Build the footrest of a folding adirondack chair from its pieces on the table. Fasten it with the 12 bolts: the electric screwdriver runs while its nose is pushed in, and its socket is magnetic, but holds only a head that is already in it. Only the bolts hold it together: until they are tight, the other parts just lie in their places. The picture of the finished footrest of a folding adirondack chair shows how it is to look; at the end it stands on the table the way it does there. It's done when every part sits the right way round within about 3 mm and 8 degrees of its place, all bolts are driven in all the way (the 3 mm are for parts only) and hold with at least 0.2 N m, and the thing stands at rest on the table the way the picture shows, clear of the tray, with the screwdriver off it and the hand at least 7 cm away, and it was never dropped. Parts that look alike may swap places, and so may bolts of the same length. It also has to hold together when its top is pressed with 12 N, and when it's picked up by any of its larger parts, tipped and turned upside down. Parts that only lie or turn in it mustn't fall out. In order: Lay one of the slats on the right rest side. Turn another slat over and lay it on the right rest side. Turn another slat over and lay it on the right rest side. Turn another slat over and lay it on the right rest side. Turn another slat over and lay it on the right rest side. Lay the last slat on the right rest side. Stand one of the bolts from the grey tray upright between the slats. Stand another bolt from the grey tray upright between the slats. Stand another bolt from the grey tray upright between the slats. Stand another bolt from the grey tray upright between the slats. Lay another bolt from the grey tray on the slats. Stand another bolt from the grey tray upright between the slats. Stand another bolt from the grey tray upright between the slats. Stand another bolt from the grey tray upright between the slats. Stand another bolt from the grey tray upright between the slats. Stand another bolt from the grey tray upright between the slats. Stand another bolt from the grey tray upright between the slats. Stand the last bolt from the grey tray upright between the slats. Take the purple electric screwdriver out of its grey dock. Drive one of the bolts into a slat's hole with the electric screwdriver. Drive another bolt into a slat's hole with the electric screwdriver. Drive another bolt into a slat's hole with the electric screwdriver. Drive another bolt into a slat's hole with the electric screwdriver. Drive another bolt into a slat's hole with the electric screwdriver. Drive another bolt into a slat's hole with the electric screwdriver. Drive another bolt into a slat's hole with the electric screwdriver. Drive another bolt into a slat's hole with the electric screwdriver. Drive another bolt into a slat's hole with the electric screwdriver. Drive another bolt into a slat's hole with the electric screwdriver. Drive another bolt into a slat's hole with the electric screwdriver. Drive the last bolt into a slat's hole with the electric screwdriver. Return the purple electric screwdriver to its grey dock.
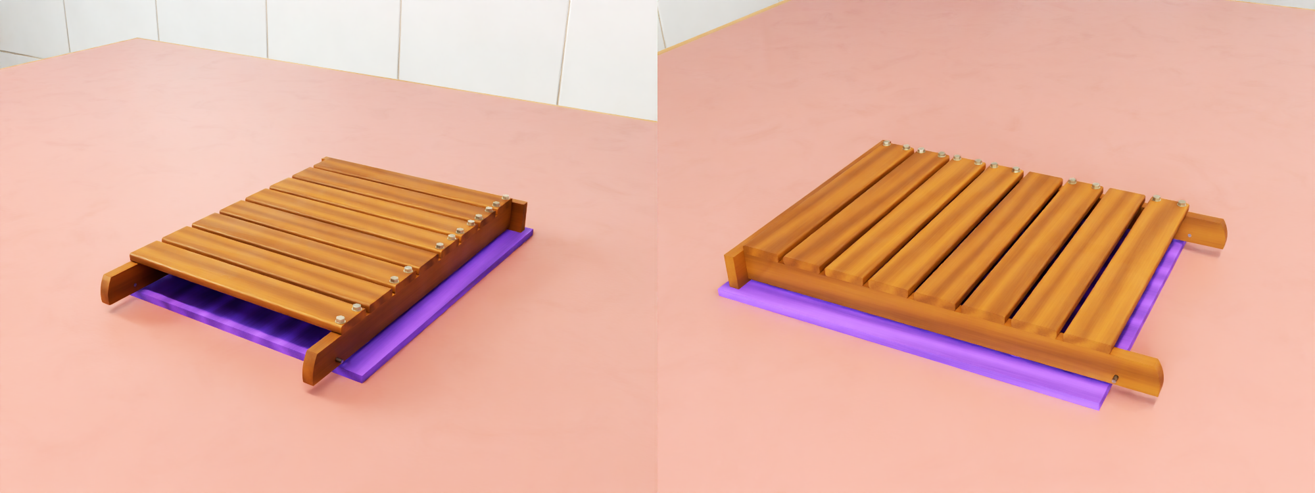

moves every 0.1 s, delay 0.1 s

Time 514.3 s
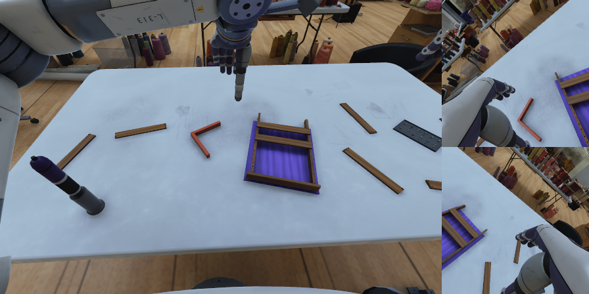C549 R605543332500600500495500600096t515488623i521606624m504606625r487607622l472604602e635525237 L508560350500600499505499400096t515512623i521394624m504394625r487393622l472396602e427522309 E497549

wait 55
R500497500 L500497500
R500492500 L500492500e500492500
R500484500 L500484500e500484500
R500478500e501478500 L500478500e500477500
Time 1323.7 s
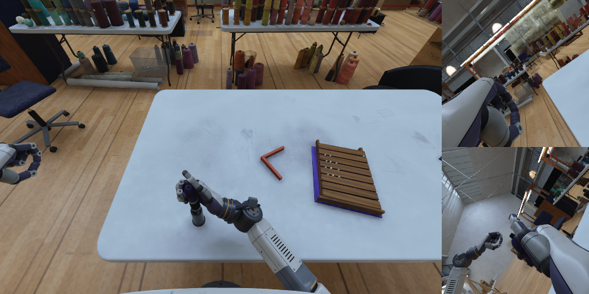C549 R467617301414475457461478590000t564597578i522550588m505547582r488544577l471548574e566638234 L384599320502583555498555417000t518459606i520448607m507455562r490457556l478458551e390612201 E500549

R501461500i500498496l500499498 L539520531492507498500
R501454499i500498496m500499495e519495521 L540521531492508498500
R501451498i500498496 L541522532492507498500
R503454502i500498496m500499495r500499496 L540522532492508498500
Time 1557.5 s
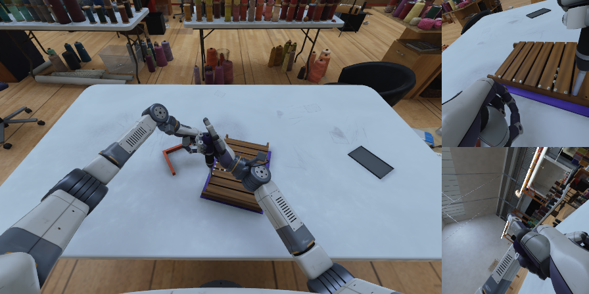C549 R476603338405475481486480597000t567595578i521536576m505535574r489533571l471545571e565636254 L475650368517594469413500451000t518459606i520448607m507455562r490457556l478458551e415603298 E500549

hold
hold
R500504500
hold
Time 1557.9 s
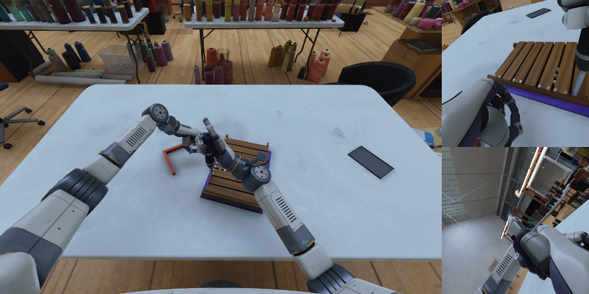C549 R476603338405475481486480597000t567595578i521536576m505535574r489533571l471545571e565636254 L475650368517594469413500451000t518459606i520448607m507455562r490457556l478458551e415603298 E500549

R501504501
hold
R500504501
hold
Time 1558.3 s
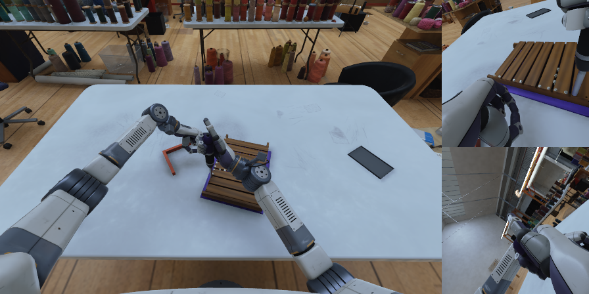C549 R477603338405475481486480597000t567595578i521536576m505535574r489533571l471545571e565636254 L475650368517594469413500451000t518459606i520448607m507455562r490457556l478458551e415603298 E500549

R500505500
hold
hold
R501504501
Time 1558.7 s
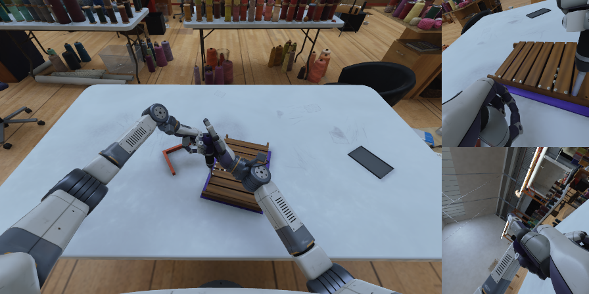C549 R477603338405475481486480597000t567595578i521536576m505535574r489533571l471545571e565636254 L475650368517594469413500451000t518459606i520448607m507455562r490457556l478458551e415603298 E500549

hold
hold
R500504500
R500505500
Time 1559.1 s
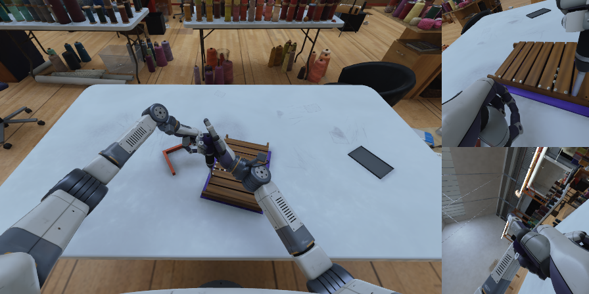C549 R477603338405475481486480597000t567595578i521536576m505535574r489533571l471545571e564636254 L475650368517594469413500451000t518459606i520448607m507455562r490457556l478458551e415603298 E500549

hold
hold
Ri500500495m500502493r500503493
hold
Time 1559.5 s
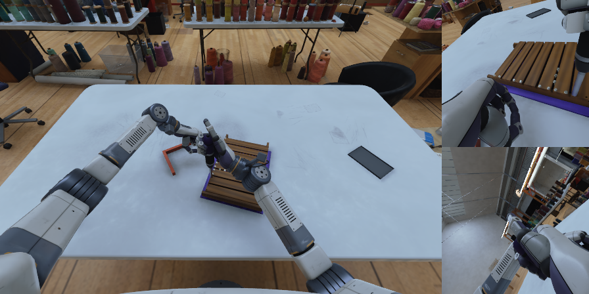C549 R477603338405475480485480597000t567595578i521536576m505535574r489533571l471545571e564636254 L475650368517594469413500451000t518459606i520448607m507455562r490457556l478458551e415603298 E500549

hold
Rm500502492
hold
hold
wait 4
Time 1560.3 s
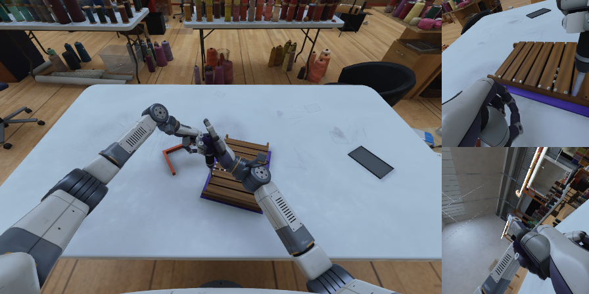C549 R477603338405475481485480597000t567595578i521536576m505535574r489533571l471545571e564636254 L475650368517594469413500451000t518459606i520448607m507455562r490457556l478458551e415603298 E500549

hold
hold
hold
R503502505497501502500
R508498512493501504500
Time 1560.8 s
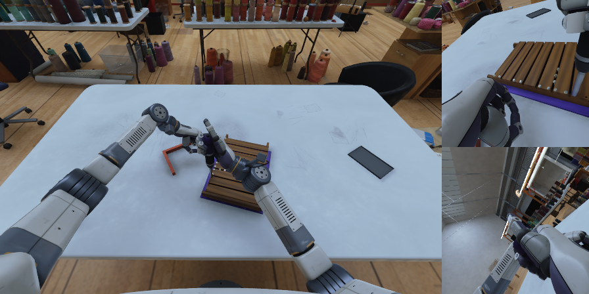C549 R477603338405475481486480597000t567595578i521536576m505535574r489533571l471545571e564636254 L475650368517594469413500451000t518459606i520448607m507455562r490457556l478458551e415603298 E500549

R513497521489500507500
R518498527485500509500
R519502531483500510500
R519504532482500510500
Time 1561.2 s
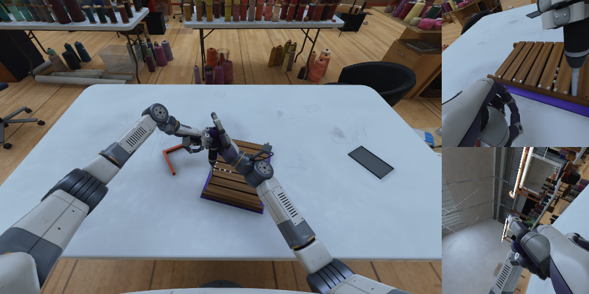C549 R483601348409461487487497599000t567595578i521536576m505535574r489533571l471545571e565635257 L475650368517594469413500451000t518459606i520448607m507455562r490457556l478458551e415603298 E500549

R517506528484500509500
R514506522487501507500
R508503514492501504500
R503499506
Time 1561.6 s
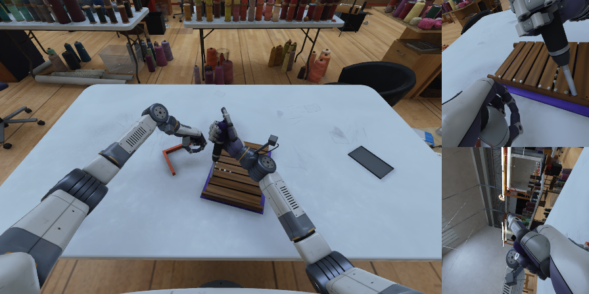C549 R488603357413450495487513598000t567595578i521536576m505535574r489533571l471545571e565634260 L475650368517594469413500451000t518459606i520448607m507455562r490457556l478458551e415603298 E500549

R499493497502500499500
R494486489507500496500
R493485486509500494500e508498501
R495490488510500494500
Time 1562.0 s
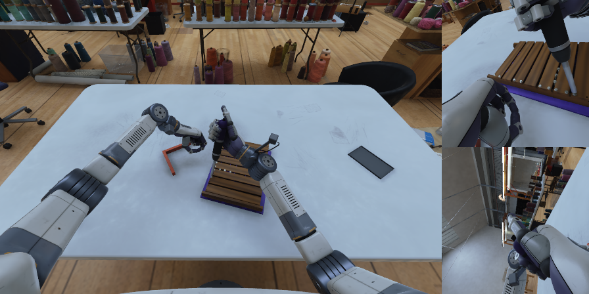C549 R487599354411454492487507599000t567595578i521536576m505535574r489533570l471545571e567634260 L475650368517594469413500451000t518459606i520448607m507455562r490457556l478458551e415603298 E500549

R498495490511500493500
R499497490513500492500
R499496490514500491500
R499496491513499492500
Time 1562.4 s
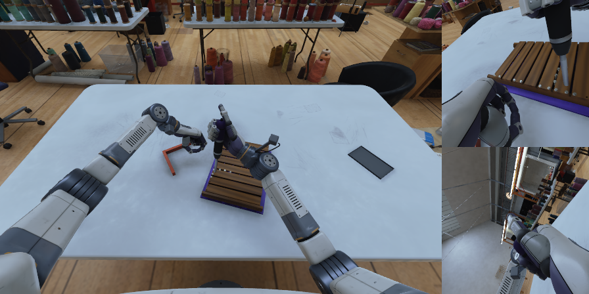C549 R486598350407465486488492599000t567595578i521536576m505535574r489533570l471545571e568634260 L475650368517594469413500451000t518459606i520448607m507455562r490457556l478458551e415603298 E500549

R499496493510499494500e505499503
R499498495507500496500
R499499496505500497500
R499499497
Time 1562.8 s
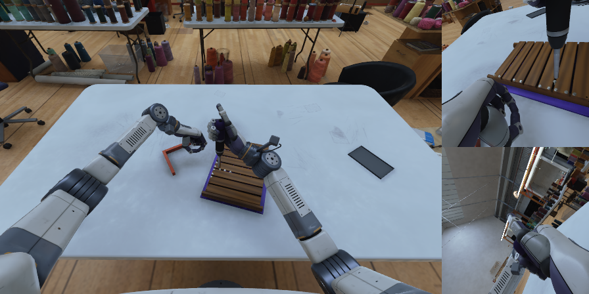C549 R485597347406473482486482597000t567595578i521536576m505535574r489533570l471545571e568634260 L475650368517594469413500451000t518459606i520448607m507455562r490457556l478458551e415603298 E500549

hold
hold
hold
R500500500501500499500
hold
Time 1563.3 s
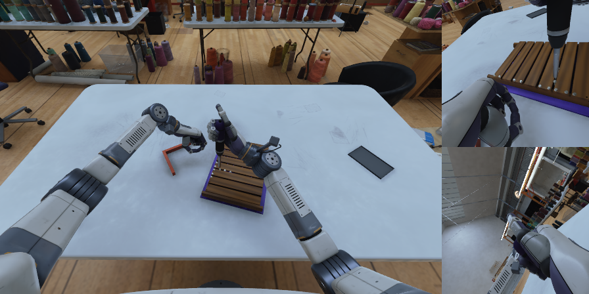C549 R485597347405473481486481597000t567595578i521536576m505535574r489533570l471545571e568634260 L475650368517594469413500451000t518459606i520448607m507455562r490457556l478458551e415603298 E500549

hold
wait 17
R500502500
R500506500
R499509499
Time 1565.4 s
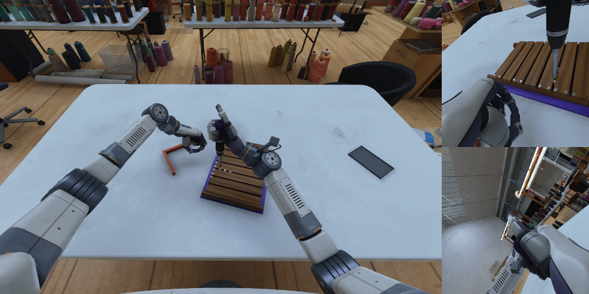C549 R485598347405474481486481597000t567595578i521536576m505535574r489533570l471545571e568634261 L475650368517594469413500451000t518459606i520448607m507455562r490457556l478458551e415603298 E500549

R499509499
R500508499
R500506500
R500504500
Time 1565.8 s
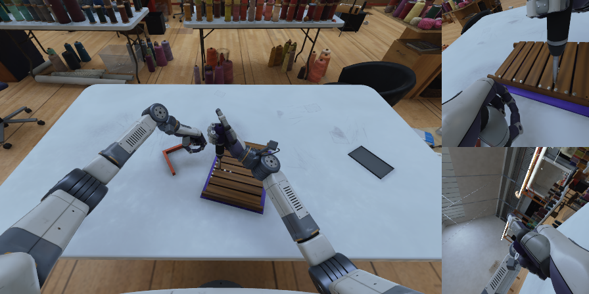C549 R485602347405474481486481597000t567595578i521536576m505535574r489533570l471545571e566635259 L475650368517594469413500451000t518459606i520448607m507455562r490457556l478458551e415603298 E500549

R500503500
R500503500
hold
R500503500
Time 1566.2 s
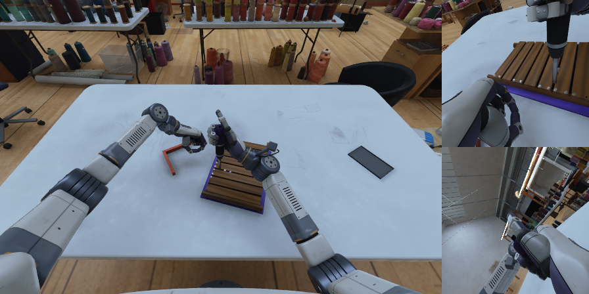C549 R485602347405474481486480597000t567595578i521536576m505535574r489533570l471545571e566635259 L475650368517594469413500451000t518459606i520448607m507455562r490457556l478458551e415603298 E500549

hold
R501501501
R501499501
R501494501
R500488500e508497504
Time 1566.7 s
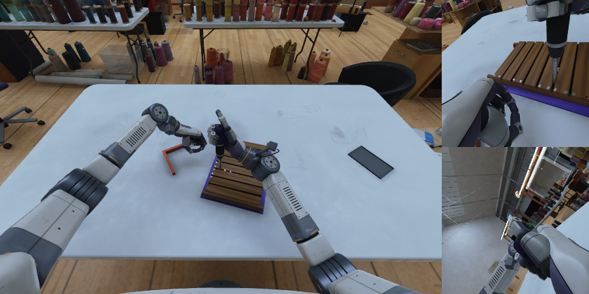C549 R485602347405474481486481597000t567595578i521536576m505535574r489533570l471545571e566635259 L475650368517594469413500451000t518459606i520448607m507455562r490457556l478458551e415603298 E500549

R498484496
R495486491
R490491486
R487496481
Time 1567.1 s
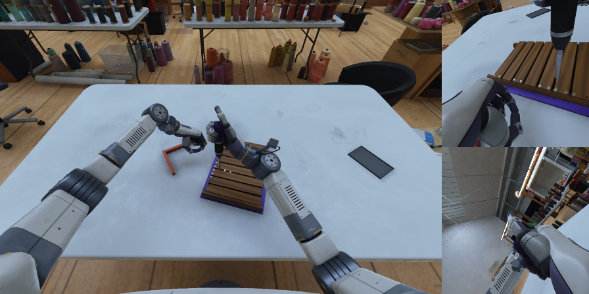C549 R484597345405474481486481597000t567595578i521536576m505535574r489533570l471545571e569634260 L475650368517594469413500451000t518459606i520448607m507455562r490457556l478458551e415603298 E500549

R485499478
R484500477500500500500
R486500480
R489500485
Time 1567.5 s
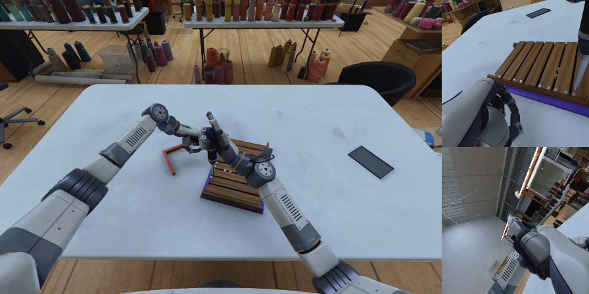C549 R478597336405473481486481597000t567595578i521536576m505535574r489533570l471545571e568636254 L475650368517594469413500451000t518459606i520448607m507455562r490457556l478458551e415603298 E500549

R493500491
R496500495
hold
R500500499
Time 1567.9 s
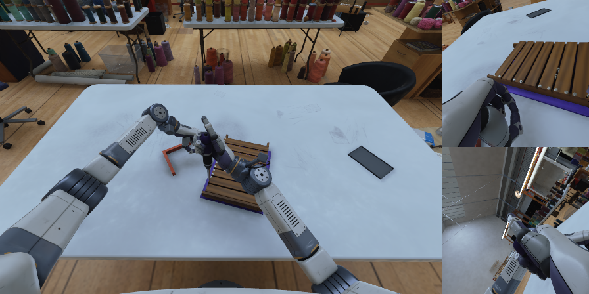C549 R476597333405473481486481597000t567595578i521536576m505535574r489533570l471545571e567636252 L475650368517594469413500451000t518459606i520448607m507455562r490457556l478458551e415603298 E500549

hold
hold
hold
hold
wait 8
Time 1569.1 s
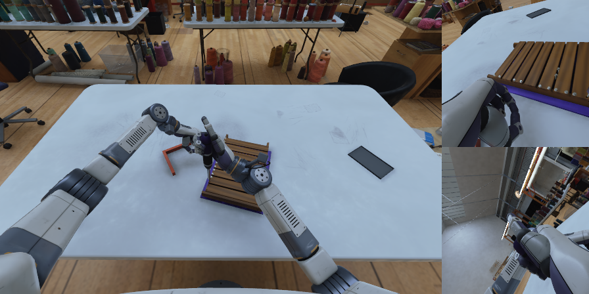C549 R476597333405473481486481597000t567595578i521536576m505535574r489533570l471545571e567636252 L475650368517594469413500451000t518459606i520448607m507455562r490457556l478458551e415603298 E500549

hold
hold
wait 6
R500500499
R500502500
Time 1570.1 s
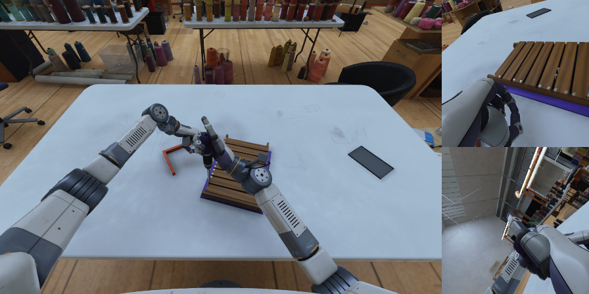C549 R476597333405473481486481597000t567595578i521536576m505535574r489533570l471545571e567636252 L475650368517594469413500451000t518459606i520448607m507455562r490457556l478458551e415603298 E500549

R501503500
R501504500
R501503500
R500502500
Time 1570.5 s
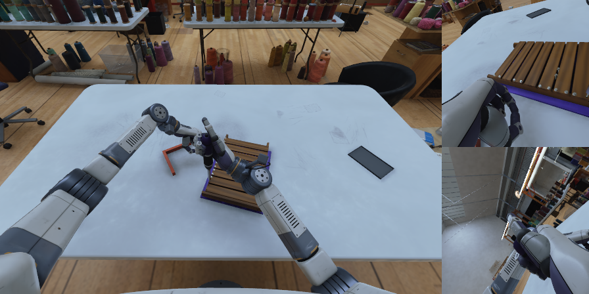C549 R476599333405473481486481597000t567595578i521536576m505535574r489533570l471545571e566637251 L475650368517594469413500451000t518459606i520448607m507455562r490457556l478458551e415603298 E500549

R500502500
R500502499
R500503500
R500503500
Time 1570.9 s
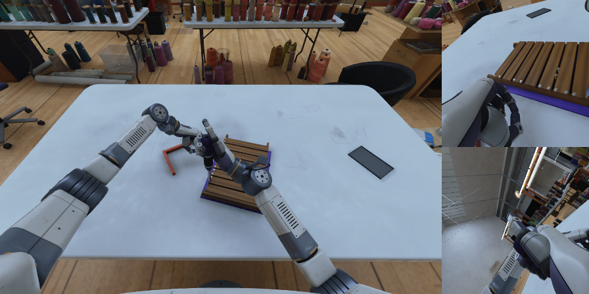C549 R476600333405473481486481597000t567595578i521536576m505535574r489533570l471545571e566637251 L475650368517594469413500451000t518459606i520448607m507455562r490457556l478458551e415603298 E500549

R500503501
R500503500
R500503500
hold
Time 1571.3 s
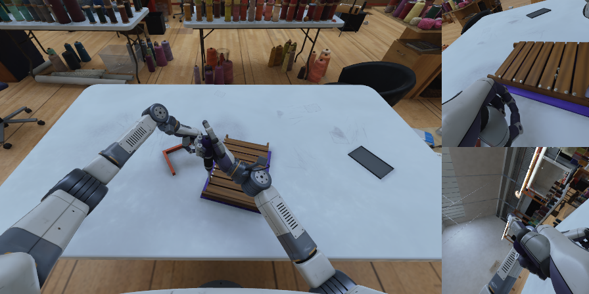C549 R476601333405473481486481597000t567595578i521536576m505535574r489533570l471545571e565637250 L475650368517594469413500451000t518459606i520448607m507455562r490457556l478458551e415603298 E500549

R500499500
hold
hold
hold
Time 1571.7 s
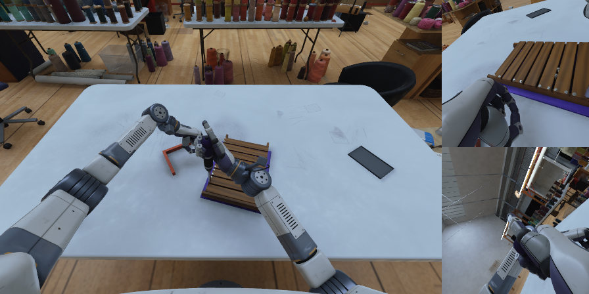C549 R476601333405473481486481597000t567595578i521536576m505535574r489533570l471545571e565637250 L475650368517594469413500451000t518459606i520448607m507455562r490457556l478458551e415603298 E500549

hold
hold
hold
hold
hold
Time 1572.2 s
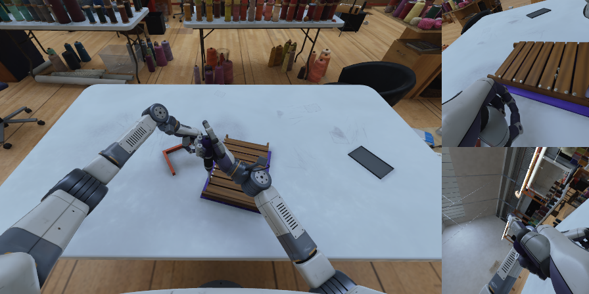C549 R476601333405473481486481597000t567595578i521536576m505535574r489533570l471545571e565637250 L475650368517594469413500451000t518459606i520448607m507455562r490457556l478458551e415603298 E500549

hold
R499501499
R499502499
R499503499
R499504499
R499505500
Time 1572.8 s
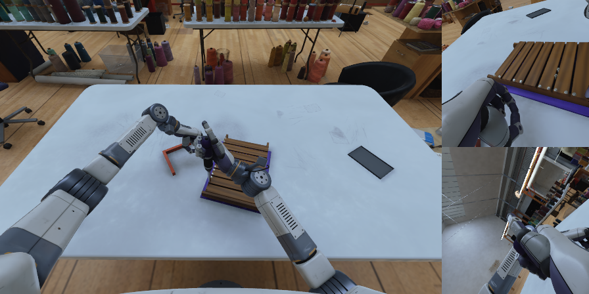C549 R476601333405474481486480597000t567595578i521536576m505535574r489533570l471545571e565637250 L475650368517594469413500451000t518459606i520448607m507455562r490457556l478458551e415603298 E500549

hold
hold
R500503500
hold
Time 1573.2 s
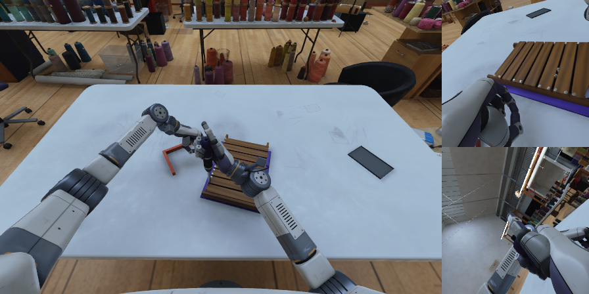C549 R476602333405474481486480597000t567595578i521536576m505535574r489533570l471545571e565637250 L475650368517594469413500451000t518459606i520448607m507455562r490457556l478458551e415603298 E500549

R500504500
hold
hold
hold
